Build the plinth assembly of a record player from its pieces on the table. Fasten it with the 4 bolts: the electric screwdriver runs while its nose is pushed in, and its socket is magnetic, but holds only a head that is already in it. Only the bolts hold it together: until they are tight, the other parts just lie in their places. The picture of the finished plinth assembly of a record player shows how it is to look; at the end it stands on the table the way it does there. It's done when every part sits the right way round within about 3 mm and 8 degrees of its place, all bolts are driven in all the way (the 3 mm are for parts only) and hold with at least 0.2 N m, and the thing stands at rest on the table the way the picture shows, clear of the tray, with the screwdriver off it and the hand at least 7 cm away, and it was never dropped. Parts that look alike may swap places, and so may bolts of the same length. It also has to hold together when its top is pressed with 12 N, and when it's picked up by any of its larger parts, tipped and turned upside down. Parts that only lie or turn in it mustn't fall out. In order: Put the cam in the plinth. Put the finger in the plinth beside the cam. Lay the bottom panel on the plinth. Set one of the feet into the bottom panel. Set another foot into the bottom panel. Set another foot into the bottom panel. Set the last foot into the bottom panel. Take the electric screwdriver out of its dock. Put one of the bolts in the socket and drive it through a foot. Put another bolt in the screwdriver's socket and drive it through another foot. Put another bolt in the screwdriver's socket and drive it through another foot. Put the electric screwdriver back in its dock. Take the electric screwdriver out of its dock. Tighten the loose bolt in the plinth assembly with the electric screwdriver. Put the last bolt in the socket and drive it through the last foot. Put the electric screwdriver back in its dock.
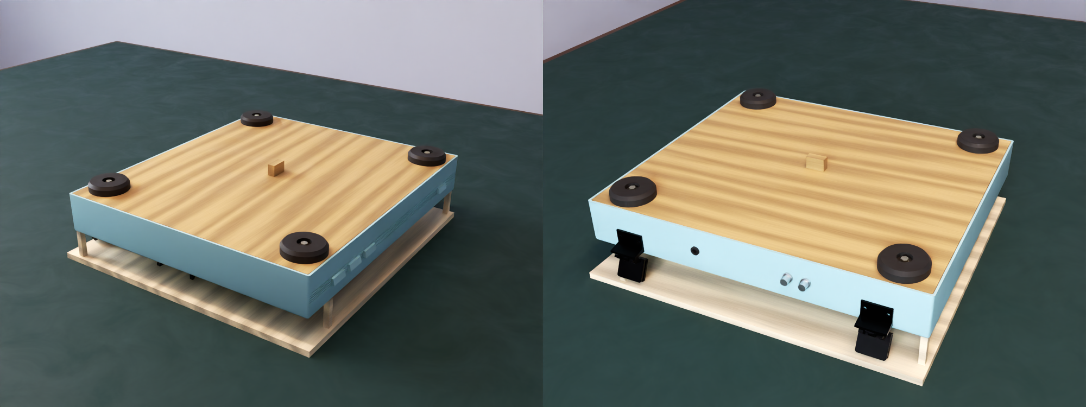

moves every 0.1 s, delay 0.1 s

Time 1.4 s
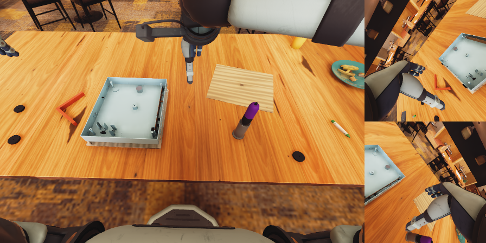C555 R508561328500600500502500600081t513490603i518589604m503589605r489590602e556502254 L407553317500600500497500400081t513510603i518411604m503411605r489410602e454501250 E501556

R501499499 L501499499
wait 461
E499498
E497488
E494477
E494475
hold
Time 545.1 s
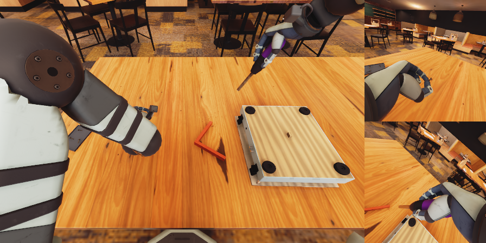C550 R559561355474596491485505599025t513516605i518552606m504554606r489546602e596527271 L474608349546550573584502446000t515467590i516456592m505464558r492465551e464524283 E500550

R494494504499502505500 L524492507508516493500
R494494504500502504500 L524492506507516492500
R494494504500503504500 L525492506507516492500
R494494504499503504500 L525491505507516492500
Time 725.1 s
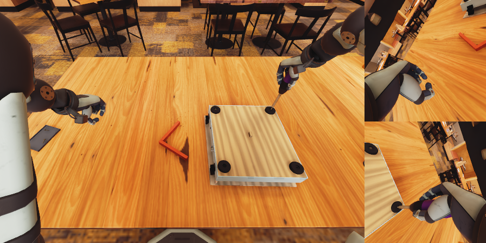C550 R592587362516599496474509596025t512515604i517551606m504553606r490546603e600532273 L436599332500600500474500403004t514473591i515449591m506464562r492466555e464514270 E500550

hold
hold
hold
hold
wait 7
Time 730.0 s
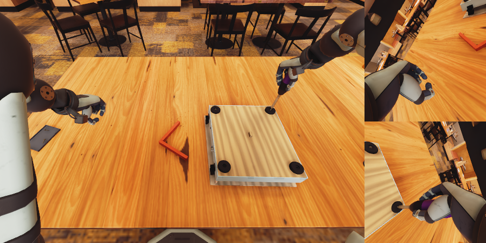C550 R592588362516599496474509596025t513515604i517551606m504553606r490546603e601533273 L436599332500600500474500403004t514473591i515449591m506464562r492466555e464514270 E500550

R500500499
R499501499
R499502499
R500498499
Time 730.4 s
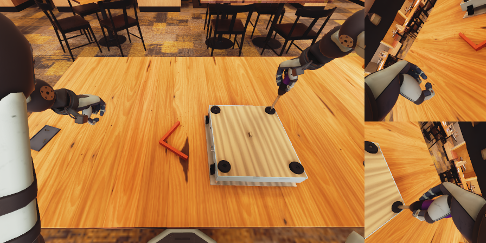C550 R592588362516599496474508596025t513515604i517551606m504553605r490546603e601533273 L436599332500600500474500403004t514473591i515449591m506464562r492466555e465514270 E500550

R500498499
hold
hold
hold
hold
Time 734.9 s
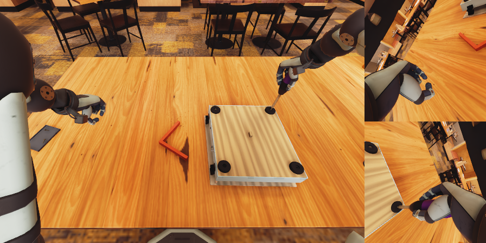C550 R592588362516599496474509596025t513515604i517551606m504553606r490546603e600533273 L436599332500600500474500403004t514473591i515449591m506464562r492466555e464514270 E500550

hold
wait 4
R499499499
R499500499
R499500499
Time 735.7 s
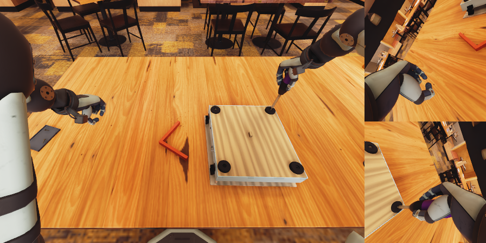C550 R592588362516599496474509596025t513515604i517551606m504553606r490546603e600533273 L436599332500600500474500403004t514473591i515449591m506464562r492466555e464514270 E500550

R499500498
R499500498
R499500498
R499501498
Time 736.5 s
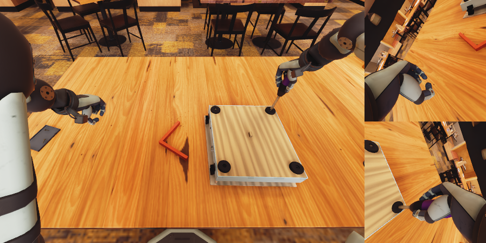C550 R592590362516599496474509596025t513515604i517551606m504553606r490546603e601533273 L436599332500600500474500403004t514473591i515449591m506464562r492466555e464514270 E500550

R499498499
hold
hold
hold
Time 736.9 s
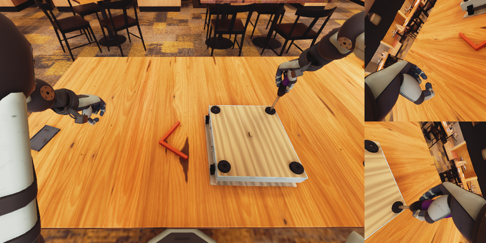C550 R592590362516599495474509596025t513515604i517551606m504553606r490546603e601533273 L436599332500600500474500403004t514473591i515449591m506464562r492466555e465514270 E500550

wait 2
R500498499
R500497499
R499496499
hold
R499496498
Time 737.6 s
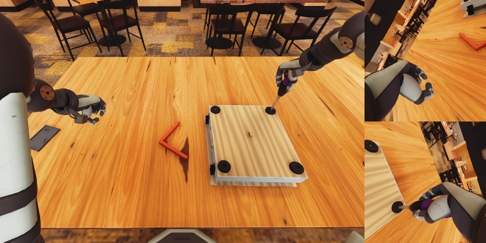C550 R592589362516599495474509596025t513515604i517551606m504553606r490546603e601533273 L436599332500600500474500403004t514473591i515449591m506464562r492466555e464514270 E500550

R499497498
hold
hold
hold
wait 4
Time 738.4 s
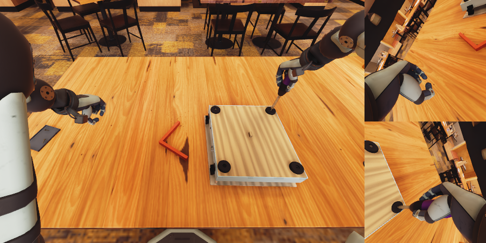C550 R592589362516599496474509596025t513515604i517551606m504553606r490546603e601533273 L436599332500600500474500403004t514473591i515449591m506464562r492466555e464514270 E500550

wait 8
Rm499490495
hold
hold
hold
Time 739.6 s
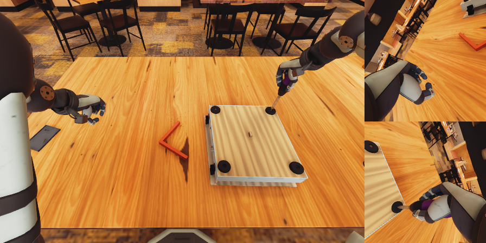C550 R592589362516599496474509596024t513515604i517551606m503553605r490546603e601533273 L436599332500600500474500403004t514473591i515449591m506464562r492466555e464514270 E500550

Rm501490496
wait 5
Rt500521495
hold
hold
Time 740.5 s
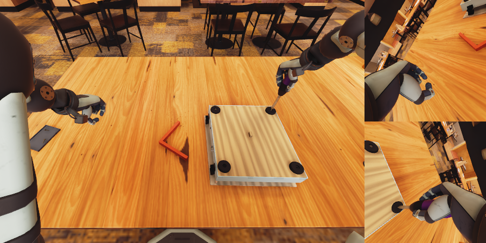C550 R592589362516599496474509596024t513515604i517551606m503553605r490546603e601533273 L436599332500600500474500403004t514473591i515449591m506464562r492466555e464514270 E500550

hold
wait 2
Rt499521495
hold
hold
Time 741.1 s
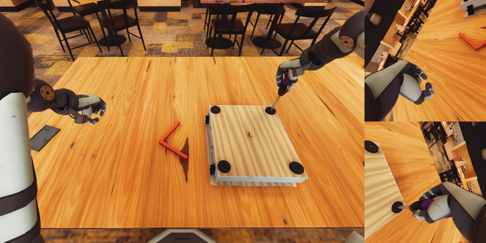C550 R592589362516599496474509596024t513515604i517551606m503553605r490546603e601533273 L436599332500600500474500403004t514473591i515449591m506464562r492466555e464514270 E500550

hold
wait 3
R498499500
hold
R498500500
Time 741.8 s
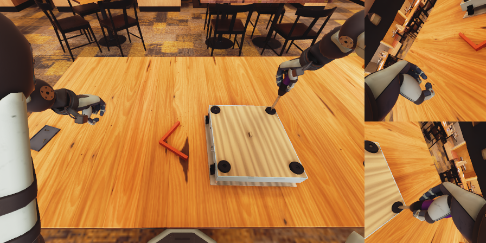C550 R592589362516599496474509596025t512515604i517551606m503553605r490546603e601533273 L436599332500600500474500403004t514473591i515449591m506464562r492466555e464514270 E500550

R499501499
R499501498
R499501498
R500502498r500498499
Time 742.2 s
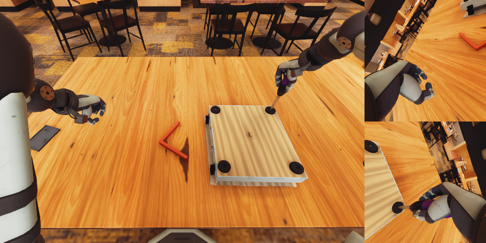C550 R592590362516599496474509596024t512515604i517551606m503553605r490546603e601533273 L436599332500600500474500403004t514473591i515449591m506464562r492466555e465514270 E500550

R499498499
Rr500499499
hold
hold
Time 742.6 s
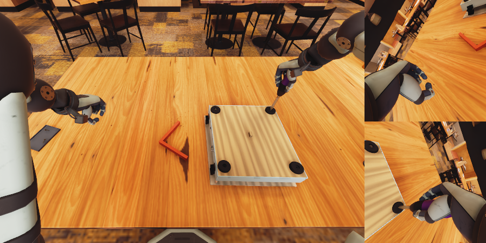C550 R592590362516599495474509596025t512515604i517551606m503553605r489546602e601533273 L436599332500600500474500403004t514473591i515449591m506464562r492466555e464514270 E500550

Rr500498499
hold
hold
Rr500499500
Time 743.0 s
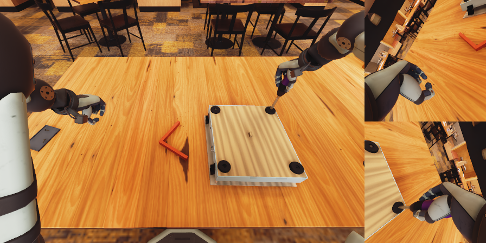C550 R592590362516599495474509596025t512515604i517551606m503553605r489545602e601533273 L436599332500600500474500403004t514473591i515449591m506464562r492466555e464514270 E500550

hold
hold
Rr501500500
Ri500490496
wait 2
Rt501521495r500499499
Ri499491497
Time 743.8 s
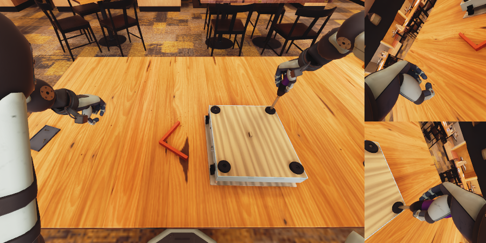C550 R592590362516599496474509596024t512515604i518551605m503553605r490546602e601533273 L436599332500600500474500403004t514473591i515449591m506464562r492466555e464514270 E500550

hold
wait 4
Rm501489495
Rr500500501
hold
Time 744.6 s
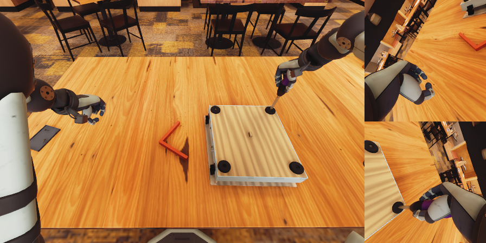C550 R592590362516599496474509596024t512515604i517551605m503553605r490546602e601533273 L436599332500600500474500403004t514473591i515449591m506464562r492466555e464514270 E500550

hold
hold
hold
hold
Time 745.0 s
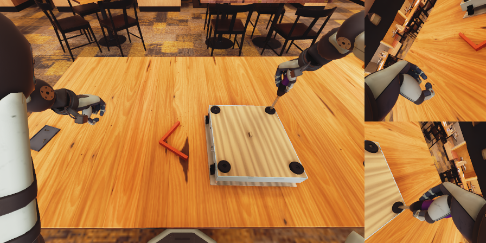C550 R592590362516599496474509596025t512515604i517551605m504553605r490546603e601533273 L436599332500600500474500403004t514473591i515449591m506464562r492466555e464514270 E500550

hold
hold
hold
hold
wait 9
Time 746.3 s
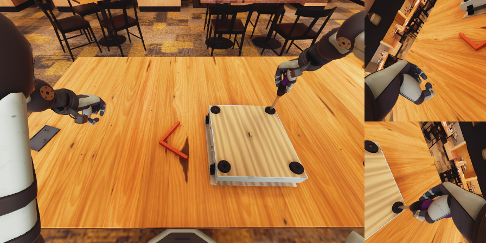C550 R592590362516599496474509596025t512515604i517551605m504553605r490546603e601533273 L436599332500600500474500403004t514473591i515449591m506464562r492466555e464514270 E500550

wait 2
R499497498
hold
R499498498
R499500498
R499501499
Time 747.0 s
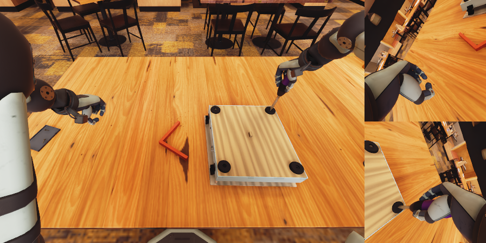C550 R592589362516599496474509596025t512515604i517551605m504553605r490546603e601533273 L436599332500600500474500403004t514473591i515449591m506464562r492466555e464514270 E500550

R500501499
R499501498
hold
R498498499
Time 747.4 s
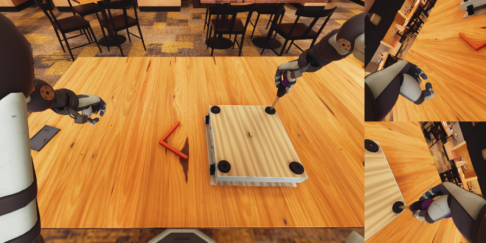C550 R592591362516599496474509596024t512515604i517551605m504553605r490546603e601534273 L436599332500600500474500403004t514473591i515449591m506464562r492466555e464514270 E500550

R499497500
hold
hold
hold
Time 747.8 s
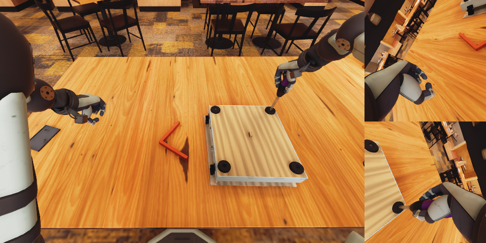C550 R592590362516599495474509596024t512515604i517551605m504553605r490546603e601533273 L436599332500600500474500403004t514473591i515449591m506464562r492466555e464514270 E500550

hold
hold
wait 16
Rt501522495
hold
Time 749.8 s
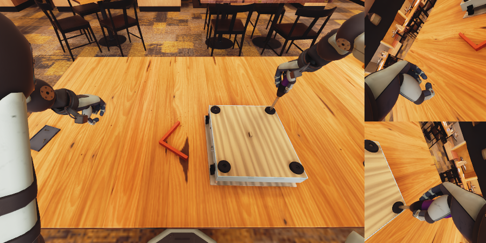C550 R592590362516599496474509596024t512515604i517551605m504553605r490546603e601533273 L436599332500600500474500403004t514473591i515449591m506464562r492466555e464514270 E500550

hold
hold
hold
hold
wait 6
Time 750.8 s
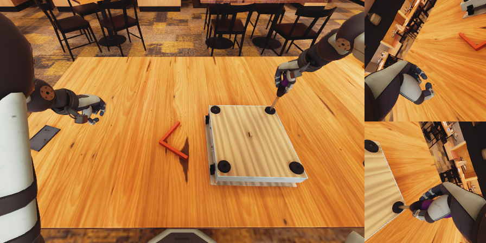C550 R592590362516599496474509596024t513515605i517551605m504553605r490546603e601533273 L436599332500600500474500403004t514473591i515449591m506464562r492466555e464514270 E500550

hold
hold
hold
hold
hold
hold
hold
hold
hold
hold
Rt500521495
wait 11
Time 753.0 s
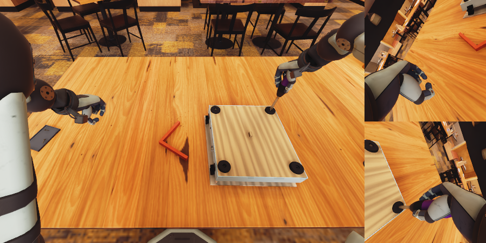C550 R592590362516599496474509596024t513515605i517551605m504553605r490546603e601533273 L436599332500600500474500403004t514473591i515449591m506464562r492466555e464514270 E500550

hold
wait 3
R499500498
R499501498
R499502498t499521495m501490496
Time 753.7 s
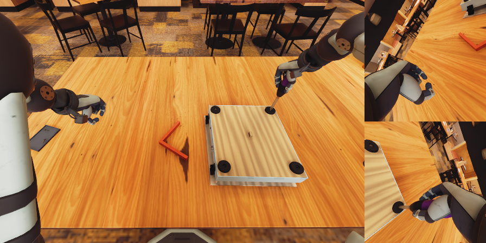C550 R592590362516599496474509596024t513515605i517551605m504553605r490546603e601533273 L436599332500600500474500403004t514473591i515449591m506464562r492466555e464514270 E500550

R499503499
hold
hold
hold
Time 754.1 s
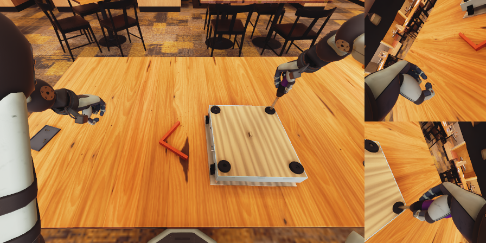C550 R592591362517599496474508596025t512515604i517551605m504553605r490546603e601534274 L436599332500600500474500403004t514473591i515449591m506464562r492466555e465514270 E500550

Rt501522494
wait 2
R500503498t502527492i500488496m500489495
R500507498t504537486i499483493m500486493r500499499
R500509499t504538485i499482492m500485493
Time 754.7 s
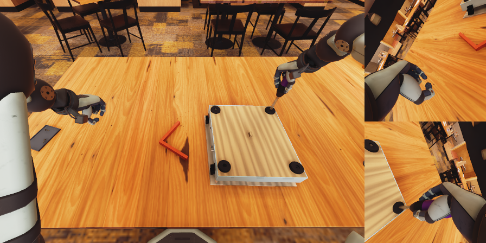C550 R592591362517599496474508596024t512515604i518550605m504553605r490546603e601534274 L436599332500600500474500403004t514473591i515449591m506464562r492466555e465514270 E500550

R500510499t504540484i499480492m500483493r500495498
R501510499r500496498
R501509499
R502510498t504540483i503479491r501498499
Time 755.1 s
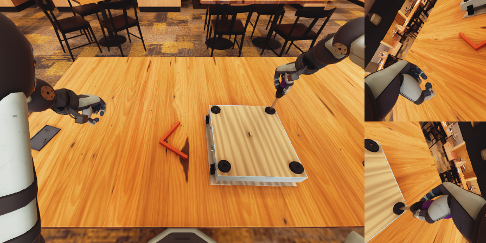C550 R592592363516599496474508596024t512515604i513550605m504552605r489544601e602534274 L436600332500600500474500403004t514473591i515449591m506464562r492466555e465514271 E500550

Rt504541483m500485493r501499500
R502511499
R502512499i499481491
Rt505540484i499480490m499486494r500496498
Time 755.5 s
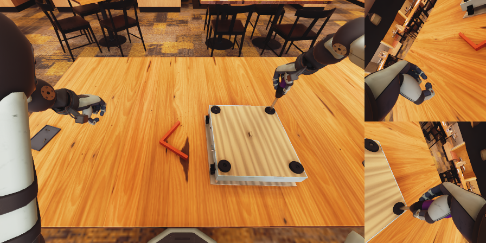C550 R592592363517599497474508596023t511515604i518548605m504552605r490545602e602535275 L436600333500600500474500403004t514473591i515449591m506464562r492466555e465514271 E500550

Rt506541484
hold
Ri499480490
Rr501496499
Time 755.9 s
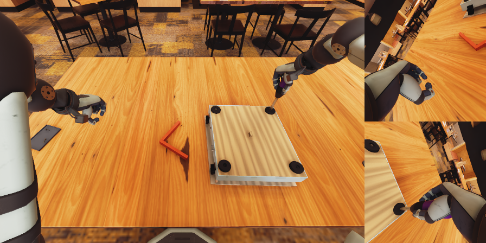C550 R591592363517599497474508596023t512515604i516548605m501551605r489543601e602535275 L436600333500600500474500403004t514473591i515449591m506464562r492466555e465514271 E500550

R504512497i500481491m503487495
hold
hold
hold
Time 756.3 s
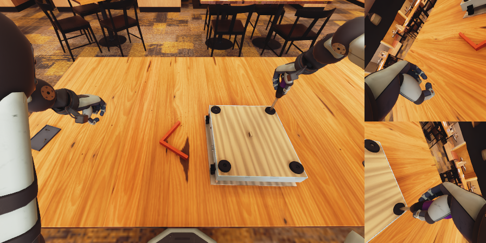C550 R592592363517599496473508596023t511514604i519547605m503552605r489544602e602534275 L436600333500600500474500403004t514473591i515449591m506464562r492466555e465514271 E500550

hold
R503512498
hold
hold
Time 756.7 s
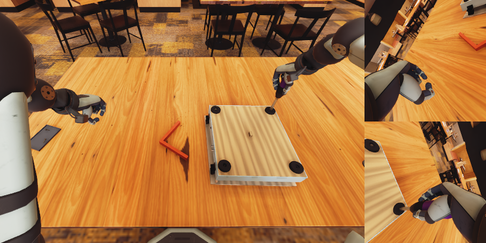C550 R592592363517599497474508596023t511514604i519547605m504552605r489543602e602535275 L436600333500600500474500403004t514473591i515449591m506464562r492466555e465514271 E500550

hold
hold
R503512498
hold
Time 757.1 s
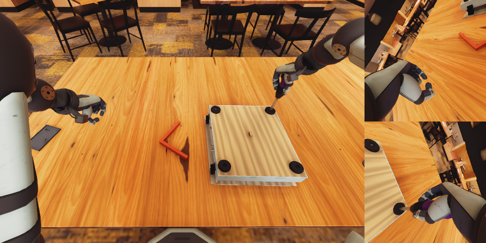C550 R592593363517599497474508596023t511514604i519547605m504552606r489543602e602535275 L436600333500600500474500403004t514473591i515449591m506464562r492466555e465514271 E500550

hold
hold
R503512498
hold
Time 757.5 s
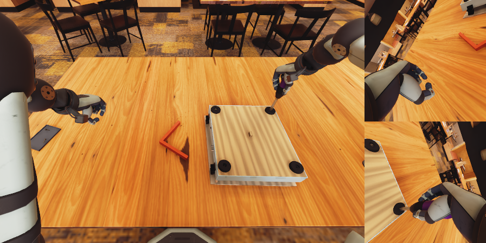C550 R592593363517599497474508596023t511514604i519547605m504552606r489543602e602535275 L436599333500600500474500403004t514473591i515449591m506464562r492466555e465514271 E500550

R503512498
hold
hold
R503512498
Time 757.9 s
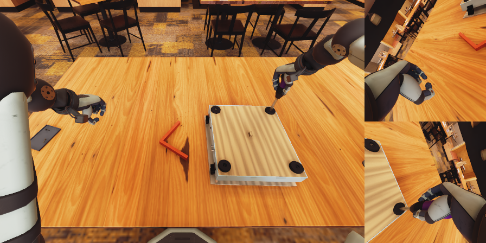C550 R592593363517599497474508596023t511514604i519547605m504552606r489543602e602535275 L436599333500600500474500403004t514473591i515449591m506464562r492466555e465514271 E500550

hold
R503512498
hold
R503512498
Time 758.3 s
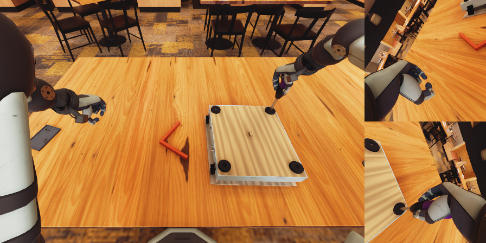C550 R592593363517599497474508596023t512514604i519547605m504552606r489543602e602535275 L436599333500600500474500403004t514473591i515449591m506464562r492466555e465514271 E500550

hold
R503512498
hold
R503513498
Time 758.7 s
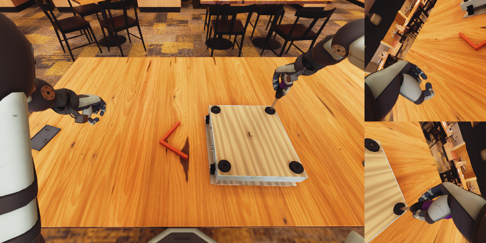C550 R592593363517599497474508596023t512514604i519547605m504552606r489543602e602535275 L436599333500600500474500403004t514473591i515449591m506464562r492466555e465514271 E500550

hold
R503512498
hold
hold
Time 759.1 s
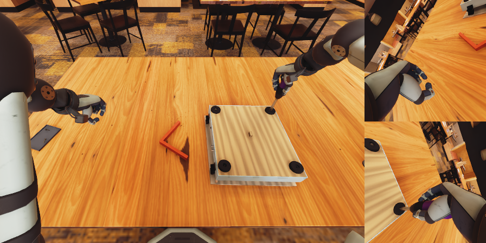C550 R592593363517599497474508596023t512514604i519547605m504552606r489543602e602535275 L436599333500600500474500403004t514473591i515449591m506464562r492466555e465514271 E500550

hold
R503512498
hold
hold
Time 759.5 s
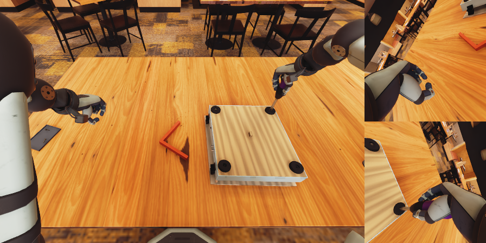C550 R592593363517599497474508596023t512514604i519547605m504552606r489543602e602535275 L436599333500600500474500403004t514473591i515449591m506464562r492466555e465514271 E500550

R503512498
hold
hold
R503512498
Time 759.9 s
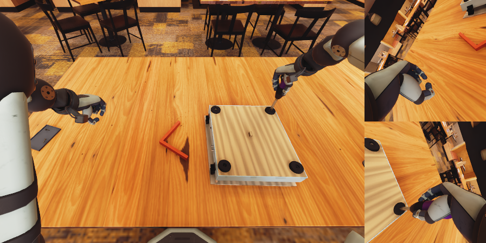C550 R592593363517599497474508596022t512514604i519547605m504552606r489543602e602535275 L436599333500600500474500403004t514473591i515449591m506464562r492466555e465514271 E500550

hold
hold
R503513498
hold
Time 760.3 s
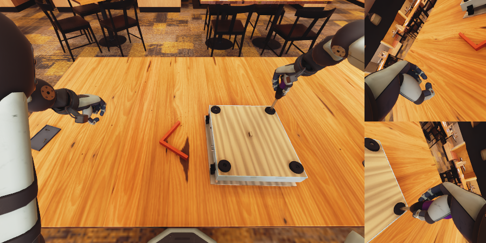C550 R592594363517599497474508596022t512514604i519547604m504551606r489543602e602535275 L436599333500600500474500403004t514473591i515449591m506464562r492466555e465514271 E500550

R503512498r501497499
hold
hold
hold
